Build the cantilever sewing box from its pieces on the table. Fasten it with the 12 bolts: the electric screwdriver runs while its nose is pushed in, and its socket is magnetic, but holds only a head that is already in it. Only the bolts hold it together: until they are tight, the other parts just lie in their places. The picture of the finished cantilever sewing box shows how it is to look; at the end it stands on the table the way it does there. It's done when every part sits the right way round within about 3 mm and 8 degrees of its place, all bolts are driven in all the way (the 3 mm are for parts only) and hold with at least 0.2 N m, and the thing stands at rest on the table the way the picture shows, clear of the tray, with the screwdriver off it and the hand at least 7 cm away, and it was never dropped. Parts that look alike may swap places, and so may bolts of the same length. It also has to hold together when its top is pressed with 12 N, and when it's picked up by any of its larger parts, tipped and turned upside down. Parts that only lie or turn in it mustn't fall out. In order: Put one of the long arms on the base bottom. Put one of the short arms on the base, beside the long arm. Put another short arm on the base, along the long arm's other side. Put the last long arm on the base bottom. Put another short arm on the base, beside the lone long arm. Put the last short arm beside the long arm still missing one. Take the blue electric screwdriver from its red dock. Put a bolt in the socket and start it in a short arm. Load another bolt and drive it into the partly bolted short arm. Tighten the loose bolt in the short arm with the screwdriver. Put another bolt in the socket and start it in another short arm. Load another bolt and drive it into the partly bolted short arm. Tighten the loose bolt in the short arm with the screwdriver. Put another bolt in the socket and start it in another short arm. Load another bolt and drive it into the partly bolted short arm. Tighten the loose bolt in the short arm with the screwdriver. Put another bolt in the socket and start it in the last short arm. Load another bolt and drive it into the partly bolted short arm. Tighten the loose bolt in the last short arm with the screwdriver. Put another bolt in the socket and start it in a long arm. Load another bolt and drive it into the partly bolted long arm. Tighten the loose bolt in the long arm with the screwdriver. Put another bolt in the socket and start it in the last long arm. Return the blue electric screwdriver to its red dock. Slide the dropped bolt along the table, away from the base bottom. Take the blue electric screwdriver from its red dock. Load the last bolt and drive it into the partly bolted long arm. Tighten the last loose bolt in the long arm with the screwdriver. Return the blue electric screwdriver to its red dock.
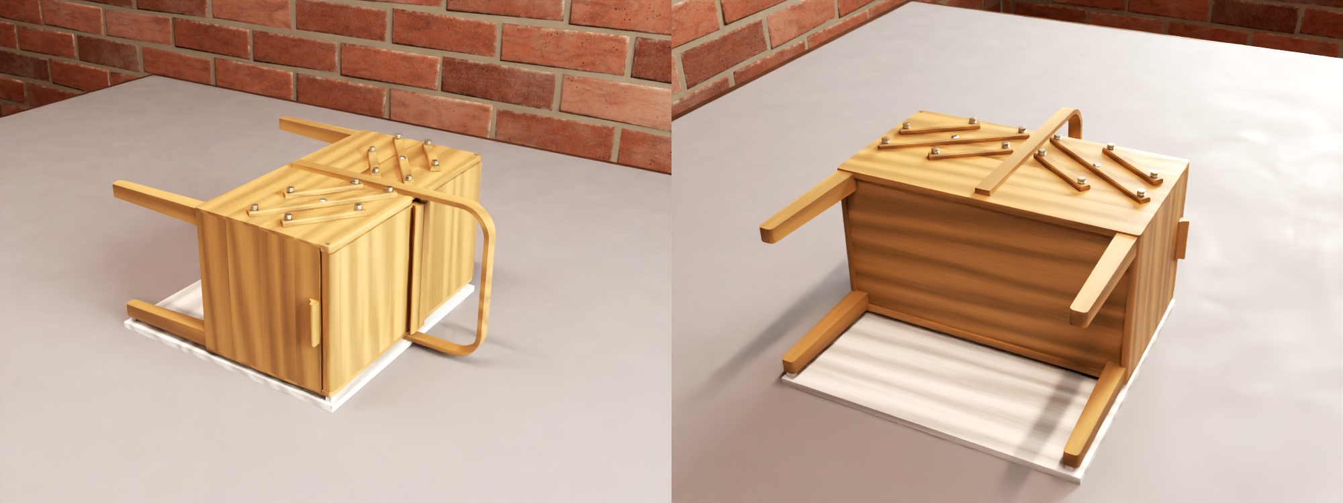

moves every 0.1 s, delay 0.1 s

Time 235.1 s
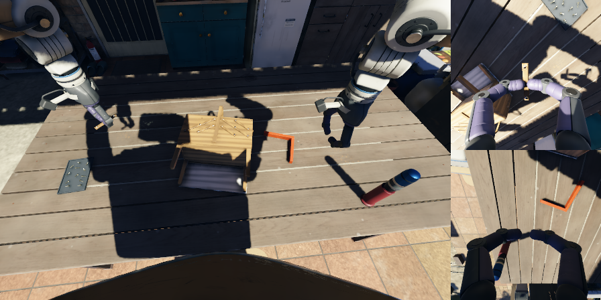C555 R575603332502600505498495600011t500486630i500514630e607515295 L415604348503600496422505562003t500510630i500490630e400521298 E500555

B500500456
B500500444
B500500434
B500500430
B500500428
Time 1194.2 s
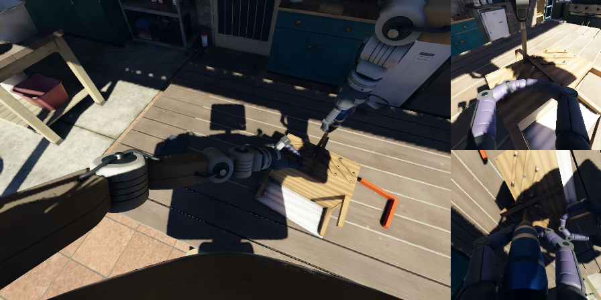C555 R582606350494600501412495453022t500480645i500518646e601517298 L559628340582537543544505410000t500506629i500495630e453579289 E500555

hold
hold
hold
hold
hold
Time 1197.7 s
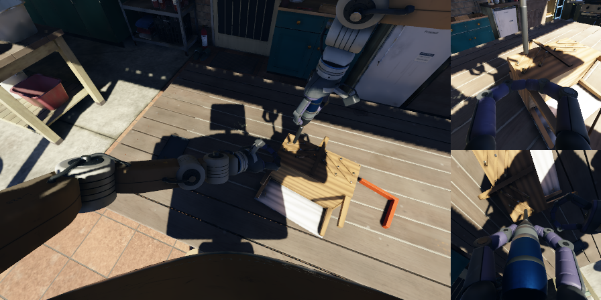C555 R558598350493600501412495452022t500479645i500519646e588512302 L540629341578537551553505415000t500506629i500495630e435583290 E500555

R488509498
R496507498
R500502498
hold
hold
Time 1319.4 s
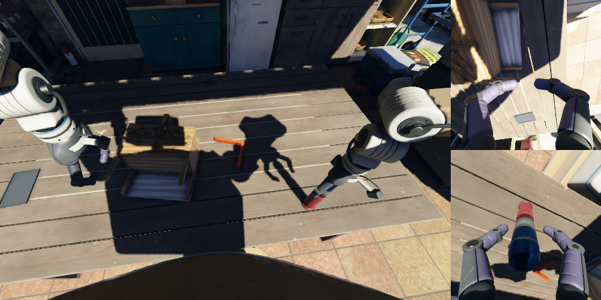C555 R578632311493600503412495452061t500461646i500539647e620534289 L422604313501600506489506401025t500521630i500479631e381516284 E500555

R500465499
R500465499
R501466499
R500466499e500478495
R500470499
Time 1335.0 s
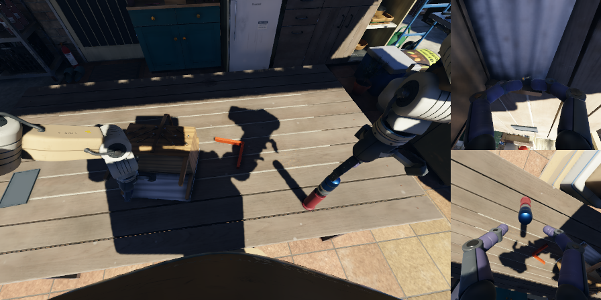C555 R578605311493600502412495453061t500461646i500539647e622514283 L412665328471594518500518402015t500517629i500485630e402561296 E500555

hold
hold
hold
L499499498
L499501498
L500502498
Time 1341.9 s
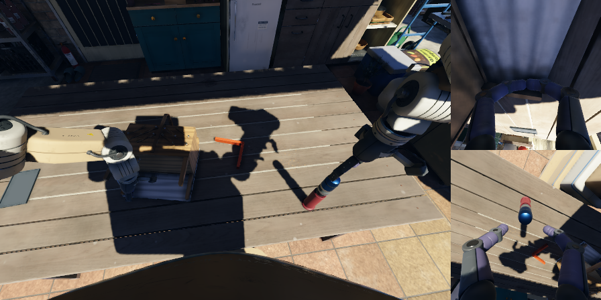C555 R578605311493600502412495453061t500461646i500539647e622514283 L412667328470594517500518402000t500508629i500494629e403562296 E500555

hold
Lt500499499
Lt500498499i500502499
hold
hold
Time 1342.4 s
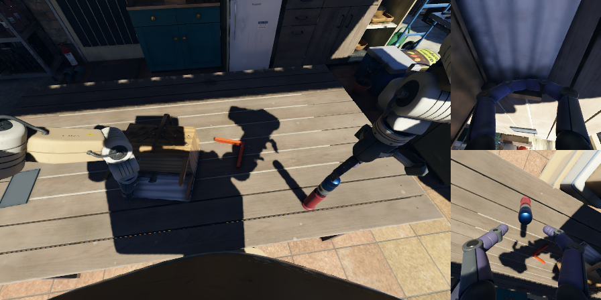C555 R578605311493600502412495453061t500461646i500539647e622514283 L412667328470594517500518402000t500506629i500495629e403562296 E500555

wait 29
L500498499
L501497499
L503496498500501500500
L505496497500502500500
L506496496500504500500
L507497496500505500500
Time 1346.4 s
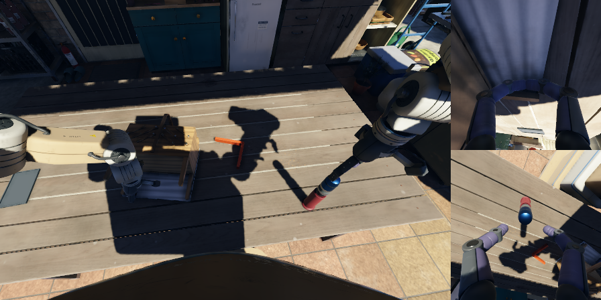C555 R578605311493600502412495453061t500461646i500539647e622514283 L418665326473594521488518402000t500506629i500495629e404562297 E500555

hold
hold
hold
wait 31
L496496499499500500500t500501500i500501500
L492492500498500500500t500503501i500498501
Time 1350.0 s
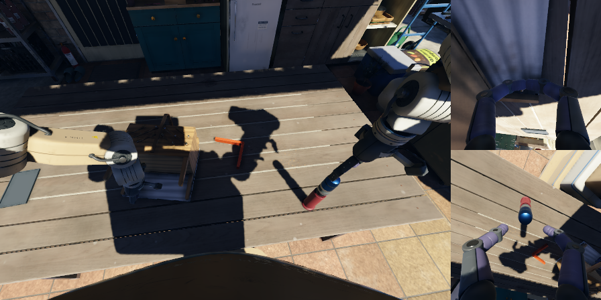C555 R578605311493600502412495453061t500461646i500539647e622514283 L419665325473594522485518403000t500506629i500495629e404562297 E500555

L490491501497499500500t500508501i500492501
L489491502497499500500i500492501
L489493502
L490494502499500500500t500502500
L493496501
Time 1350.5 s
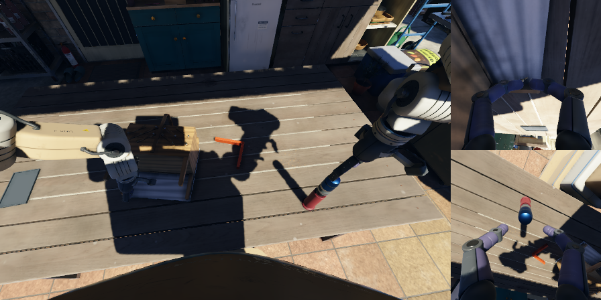C555 R578605311493600502412495453061t500461646i500539647e622514283 L415662326473595517485514402009t500513630i500488630e401558297 E500555

Li500499500
hold
hold
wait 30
L499500499499501500500
L498502500497504500500
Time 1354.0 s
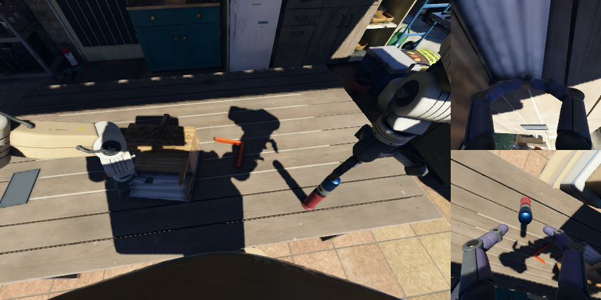C555 R578605311493600502412495453061t500461646i500539647e622514283 L413661327473595517485513402012t500514630i500486630e400558296 E500555

L498504500496505499500
L498505500496506499500
L498505500496506499500
L499505499496506499500
L499504499497504500500
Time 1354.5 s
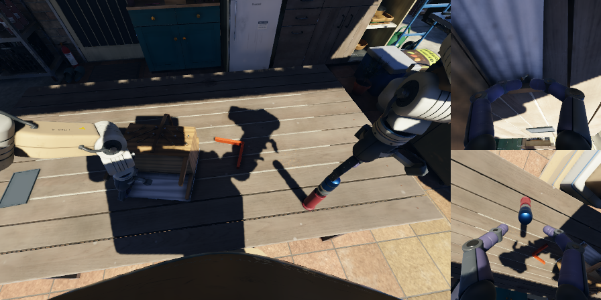C555 R578605311493600502412495453061t500461646i500539647e622514283 L412664327475596513477507403012t500514630i500486630e401559297 E500555

L499501499499502500500
hold
hold
hold
L500499499
L500501499
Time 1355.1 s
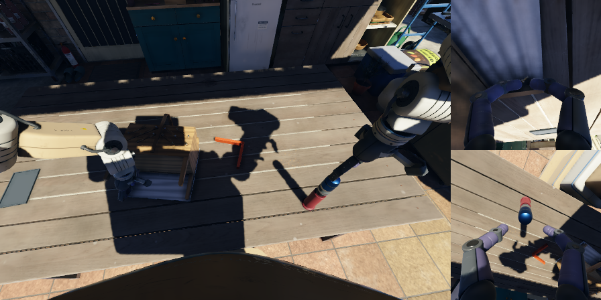C555 R578605311493600502412495453061t500461646i500539647e622514283 L412665327476596511473505404012t500514630i500486630e401559297 E500555

L500502499
hold
L500500499
hold
hold
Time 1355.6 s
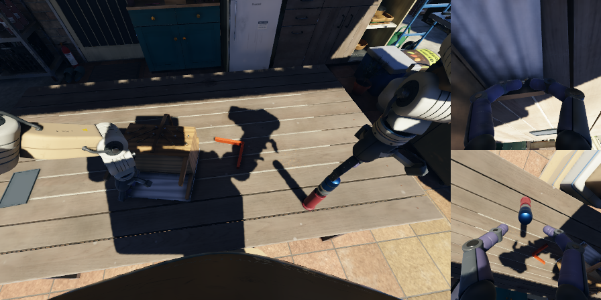C555 R578605311493600502412495453061t500461646i500539647e622514283 L412666327476596511473505404012t500514630i500486630e402560297 E500555

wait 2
L499500499
L499501499
L500502499
L500502499
L500502498
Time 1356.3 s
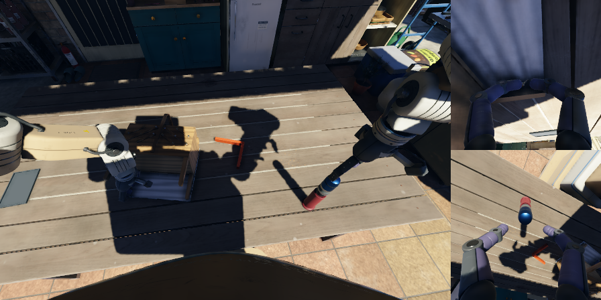C555 R578605311493600502412495453061t500461646i500539647e622514283 L412668328476596511473505404012t500514630i500486630e402561296 E500555

L500501498
L500499499
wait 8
Lt500500501
hold
Lt500501501
hold
hold
hold
hold
hold
hold
Lt500499500i500501500
L500499500t500497499i500504499
L500499501i500504498
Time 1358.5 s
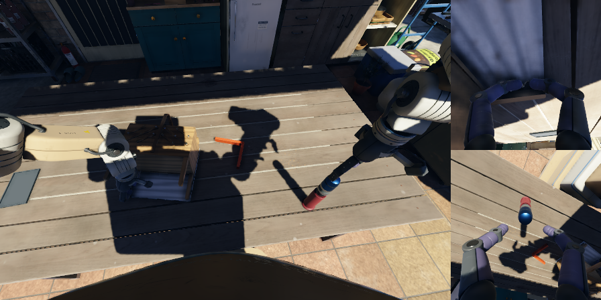C555 R578605311493600502412495453061t500461646i500539647e622514283 L412668328476596511473505404011t500514630i500487630e402561296 E500555

Lt500497498i500504498
L500499500t500498499i500503499
hold
L500498500t500499500i500502500
Lt500498500i500502500
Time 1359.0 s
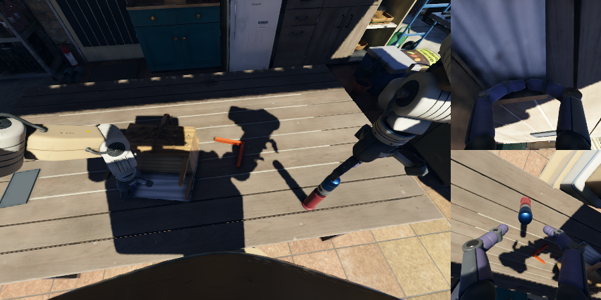C555 R578605311493600502412495453061t500461646i500539647e622514283 L412668328476596511473505404002t500510628i500492628e403561297 E500555

hold
Lt500498500i500502500
Lt500498500i500502500
hold
Li500502499
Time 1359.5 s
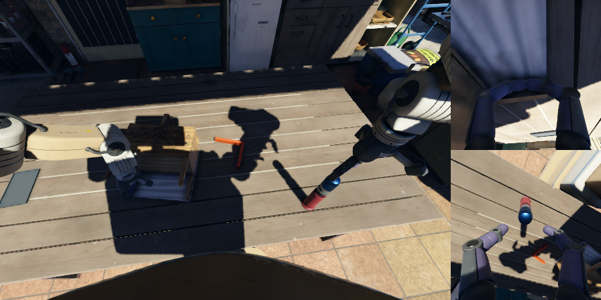C555 R578605311493600502412495453061t500461646i500539647e622514283 L412668328476596511473505404000t500508629i500493629e403561297 E500555

Lt500498499i500502499
Lt500498500
Li500502500
hold
hold
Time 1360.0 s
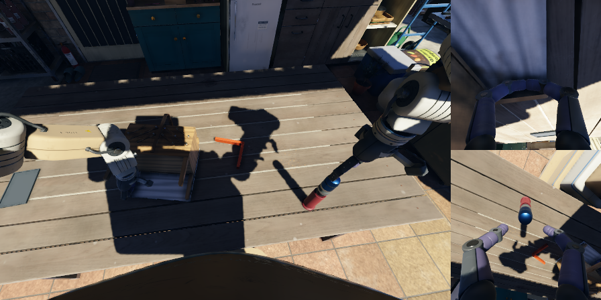C555 R578605311493600502412495453061t500461646i500539647e622514283 L412668328476596511473505404000t500506629i500495629e403561297 E500555

Lt500498499i500503499
hold
hold
hold
hold
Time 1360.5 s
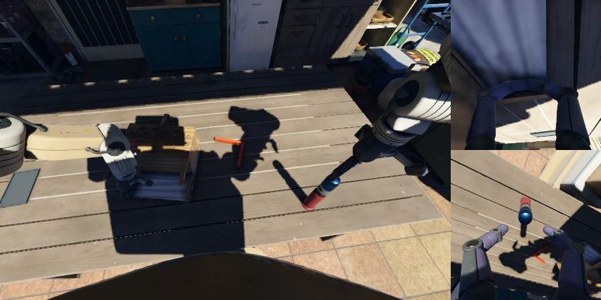C555 R578605311493600502412495453061t500461646i500539647e622514283 L412668328476596511473505404000t500506629i500495629e403561297 E500555

hold
hold
hold
hold
hold
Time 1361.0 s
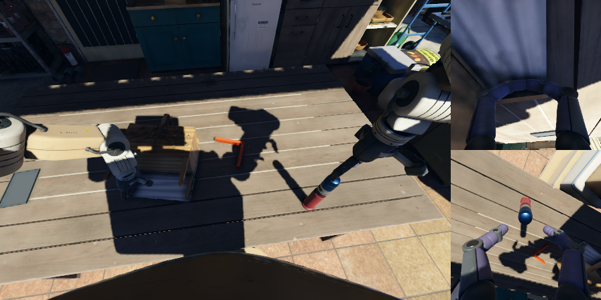C555 R578605311493600502412495453061t500461646i500539647e622514283 L412668328476596511473505404000t500506629i500495629e403561297 E500555

hold
hold
hold
hold
hold
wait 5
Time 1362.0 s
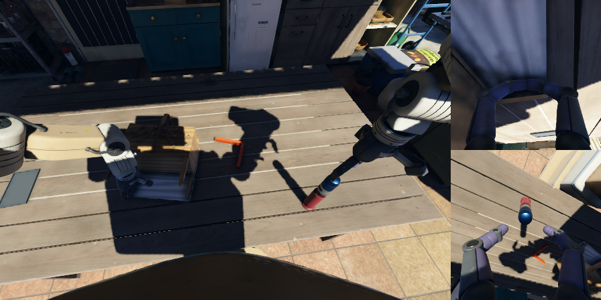C555 R578605311493600502412495453061t500461646i500539647e622514283 L412668328476596511473505404000t500506629i500495629e403561297 E500555

hold
hold
hold
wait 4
L501499499
L502498498
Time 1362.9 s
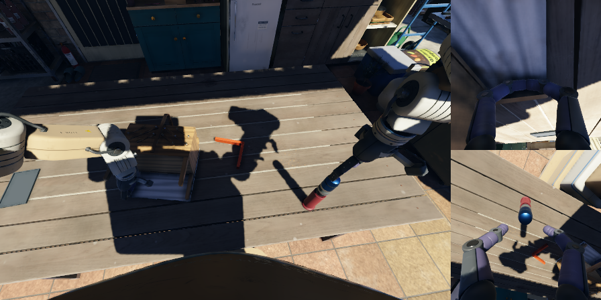C555 R578605311493600502412495453061t500461646i500539647e622514283 L413668328476596511473505404000t500506629i500495629e403561297 E500555

L503498498
L504498498
L505498498
L506498497
L507499497
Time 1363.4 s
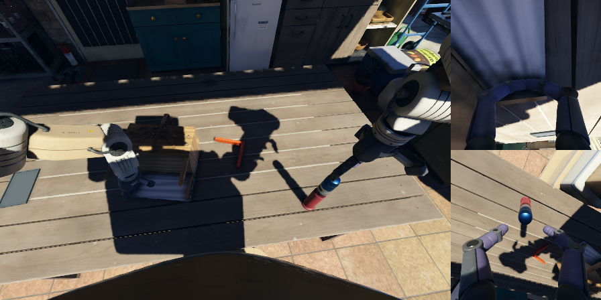C555 R578605311493600502412495453061t500461646i500539647e622514283 L415668328476596511473505404000t500506629i500495629e404561297 E500555

L507499496
L507498496
L506498496
L506499496
L506499496
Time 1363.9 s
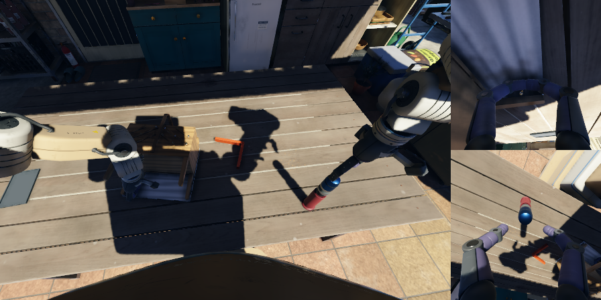C555 R578605311493600502412495453061t500461646i500539647e622514283 L418668326476596511473505404000t500506629i500495629e405562297 E500555

L506499497
L506499497
hold
hold
hold
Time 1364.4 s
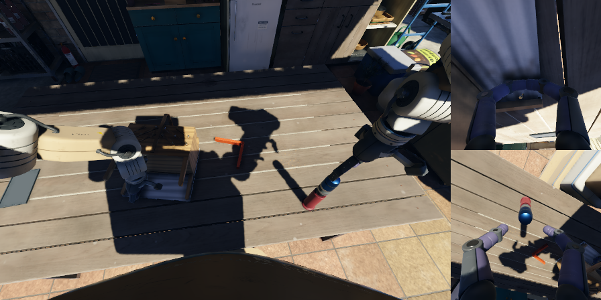C555 R578605311493600502412495453061t500461646i500539647e622514283 L421668326476596511473505404000t500506629i500495629e407563298 E500555

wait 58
L499498499t500499500i500502499
L498496499501499500500t500502500i500499500
L497495499501498500500t500507501i500492501
L498495499501498499500t500509501i500491501
L498496498501498499500t500510501i500489501
L497495498i500493501
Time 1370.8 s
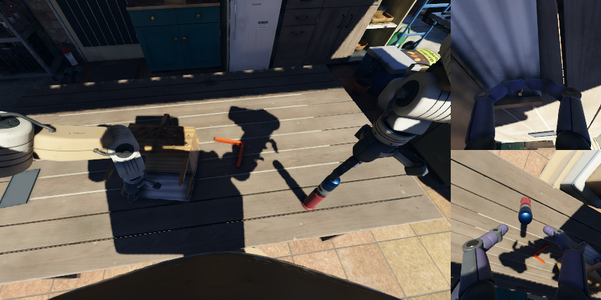C555 R578605311493600502412495453061t500461646i500539647e622514283 L420666326477596512476506403008t500513630i500489630e405561297 E500555

L497495498501499500500t500506501i500492501
L496496499501498499500t500504500
L494496499501497499500t500506501i500494500
L491496500t500504500
L489497501501498500500t500505500i500495500
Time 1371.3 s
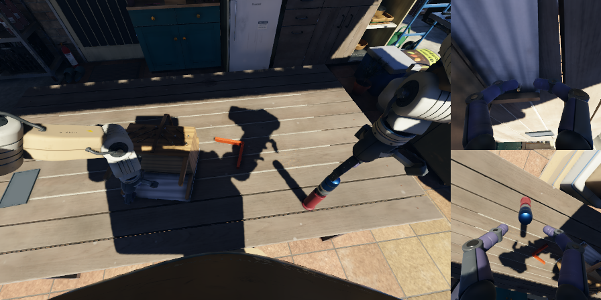C555 R578605311493600502412495453061t500461646i500539647e622514283 L418665325477596513479508403025t500521630i500480631e402560297 E500555

L488497501500498500500
L488497500500497500500t500505500i500495500
L489497500
L492498500500498500500
hold
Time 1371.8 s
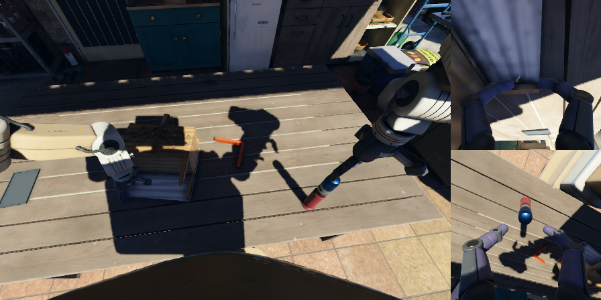C555 R578605311493600502412495453061t500461646i500539647e622514283 L412664326477596512483508402039t500528631i500473631e398559295 E500555

hold
hold
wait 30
L499499499
L499501499
L499503499
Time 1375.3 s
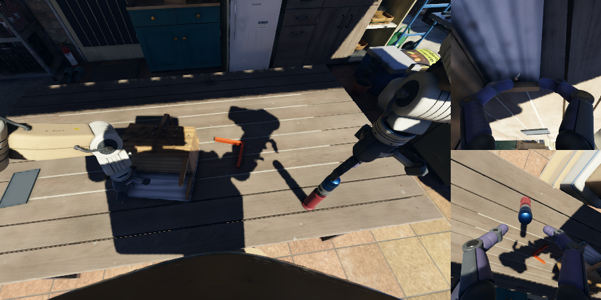C555 R578605311493600502412495453061t500461646i500539647e622514283 L411664326476596512483508402040t500529631i500472631e398559295 E500555

L500505499
L500505499501501501500
L500504499
L499502498500500500500
L499501496
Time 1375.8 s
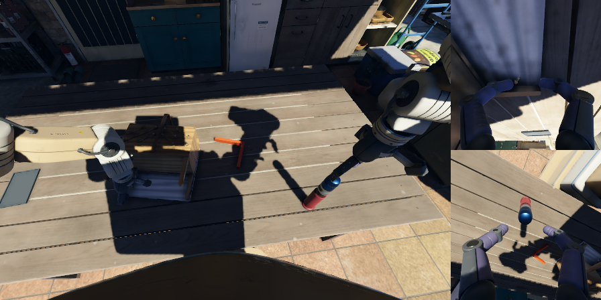C555 R578605311493600502412495453061t500461646i500539647e622514283 L411666326476596513483508402040t500529631i500472631e399561295 E500555

L500499495
L500499495
L500499495e501498502
L501499494
L501498495
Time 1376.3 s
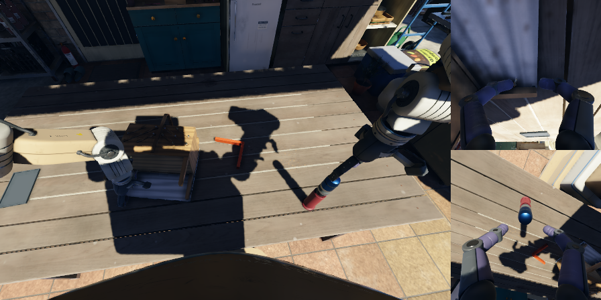C555 R578605311493600502412495453061t500461646i500539647e622514283 L411667324476596512483508402040t500529631i500472631e399561295 E500555

L500498495
hold
L501498500
L501498502
hold
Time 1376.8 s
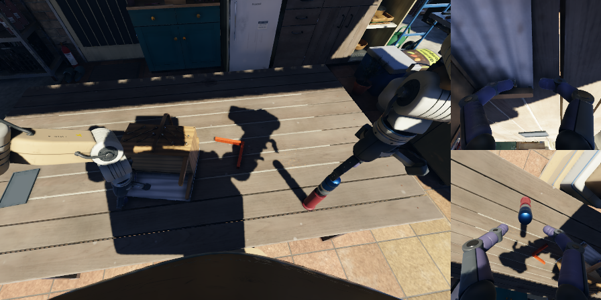C555 R578605311493600502412495453061t500461646i500539647e622514283 L411667323476596512483508402040t500529631i500472631e398561295 E500555

hold
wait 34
Lt500498500i500502500
L499497499
L499493500t500495500i500502500
L499493501t500497499i500503499
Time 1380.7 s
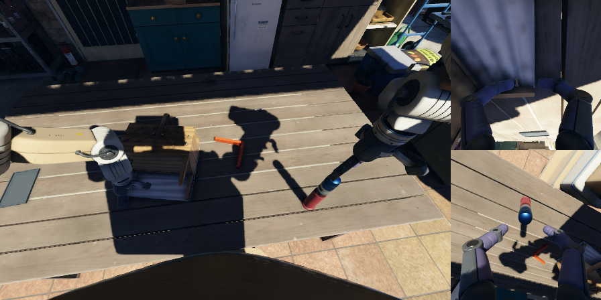C555 R578605311493600502412495453061t500461646i500539647e622514283 L411666324476596512483508402037t500527631i500474631e398560295 E500555

L500495501t500493497i500510496
L500497502499500499500t500491495i500516493
L500498502t500488495i500519491
L499499502t500491497i500512495
L500499502t500492498i500510497
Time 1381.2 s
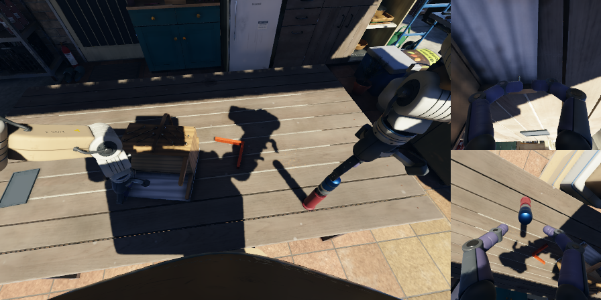C555 R578605311493600502412495453061t500461646i500539647e622514283 L411665325477597511483507402007t500514625i500491623e398559295 E500555

L500499502499500499500t500494500i500505501
L500499503t500494499i500506500
L499500504499500499500t500496501i500502502
L500501504498500499500t500504504i500492506
L500501503i500492506
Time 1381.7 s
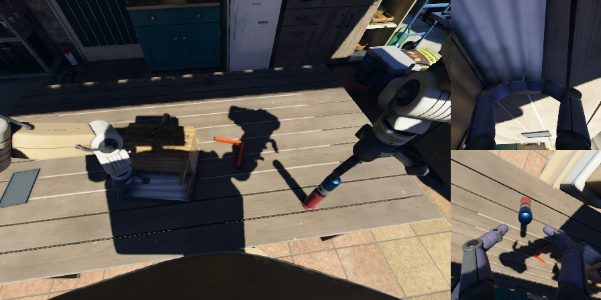C555 R578605311493600502412495453061t500461646i500539647e622514283 L411665327478597509483505402000t500509627i500494626e400559296 E500555

L500499501500500499500
Lt500502501
hold
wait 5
L500500498
L500502498
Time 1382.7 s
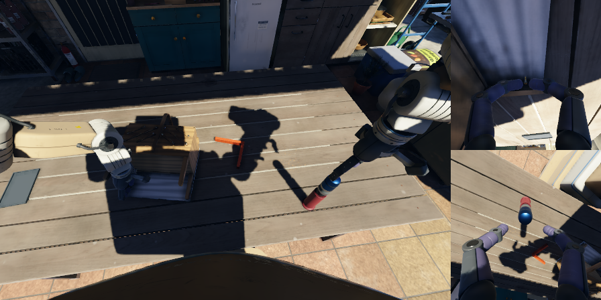C555 R578605311493600502412495453061t500461646i500539647e622514283 L411665328479597509483505402009t500513630i500488631e399560296 E500555

hold
hold
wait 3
L499499499
L500500499
L500502499
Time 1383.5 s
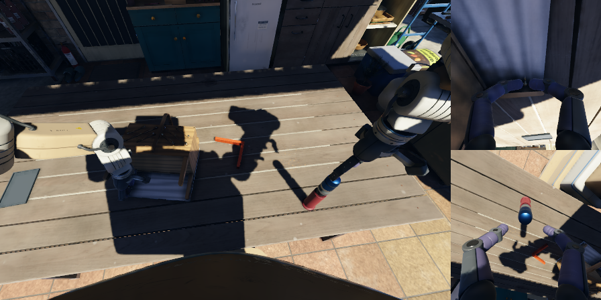C555 R578605311493600502412495453061t500461646i500539647e622514283 L411667328479597509483505402009t500513630i500488631e400560295 E500555

L500502499
L500502499
L500501499
L500501499
L500498499
Lt500500501
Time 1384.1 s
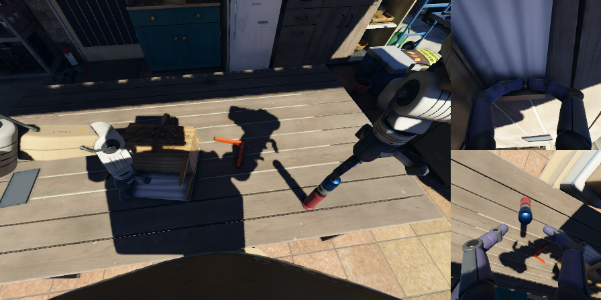C555 R578605311493600502412495453061t500461646i500539647e622514283 L411668328479597509483505402009t500513629i500488630e400561296 E500555

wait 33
L499499499
Lt500498500i500503500
Lt500495500i500505500
Li500505500
Lt500496500i500505500
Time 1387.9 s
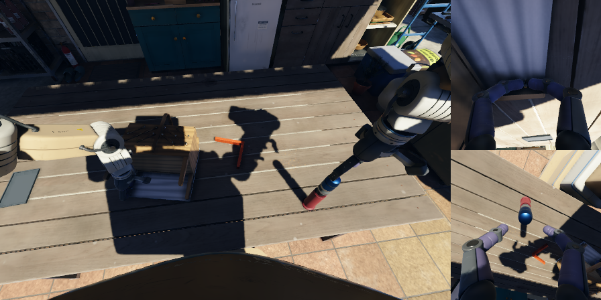C555 R578605311493600502412495453061t500461646i500539647e622514283 L411668328479597509483505402005t500511630i500490631e400561295 E500555

Lt500496500i500505500
L500499499t500500499i500501499
Lt500498498i500504497
Lt500497498i500506497
L500499499i500505498
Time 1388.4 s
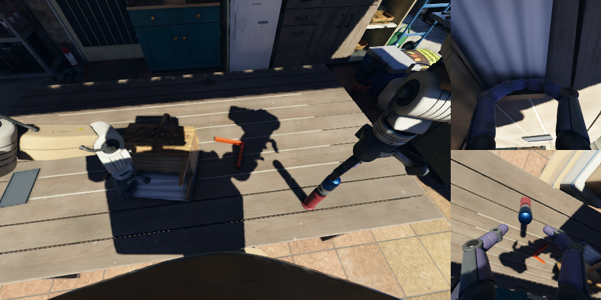C555 R578605311493600502412495453061t500461646i500539647e622514283 L411668328479597509483505402000t500507630i500494630e400561295 E500555

hold
hold
hold
Li500505497
hold
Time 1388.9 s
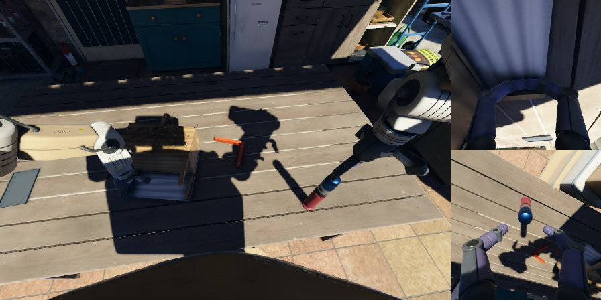C555 R578605311493600502412495453061t500461646i500539647e622514283 L411668328479597509483505402000t500506630i500495630e400561295 E500555

hold
hold
hold
hold
hold
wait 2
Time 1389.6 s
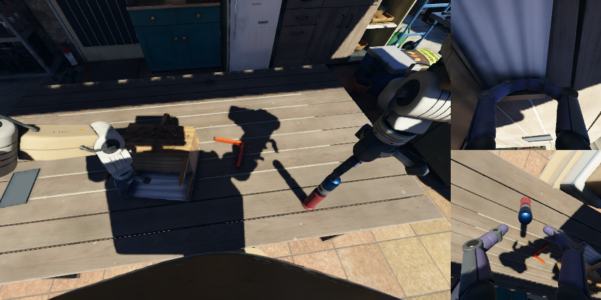C555 R578605311493600502412495453061t500461646i500539647e622514283 L411668328479597509483505402000t500506629i500496630e400561295 E500555

hold
Li500504498
hold
hold
hold
Lt500498499
